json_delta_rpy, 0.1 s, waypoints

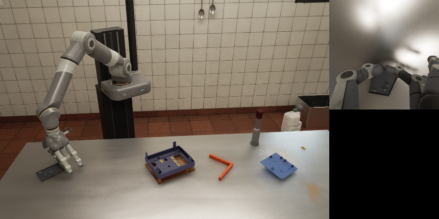R 391 -511 21, 3 1 -100, 92 39 3, 2, tips 0 -14 158, 30 116 164, 0 11 160, -30 116 165. Base. Camera 1587 -640 883, -75 47 -47, 54 84 -2

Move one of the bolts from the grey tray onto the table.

{"arm": {"position": {"x": -0.9, "y": 3.4, "z": -3.9}, "rotation": {"roll": 0.1, "pitch": 0.2, "yaw": -1.4}, "grip": 0.00, "thumb": {"thumb_x": 0.0, "thumb_y": 0.7, "thumb_z": -0.3}, "index": {"index_x": 0.0, "index_y": -0.3, "index_z": 0.2}, "middle": {"middle_x": 0.0, "middle_y": -1.0, "middle_z": -0.6}, "ring": {"ring_x": 0.0, "ring_y": -0.1, "ring_z": -0.7}}}
